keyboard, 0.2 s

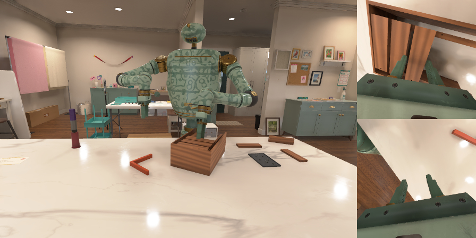R -197 230 1063, 0 100 0, -14 0 -99, 48. L 119 291 872, -12 97 -23, 42 26 87, 48. Base. Camera 417, 1 23 97, 100 -2 0

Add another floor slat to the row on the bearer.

L> r19
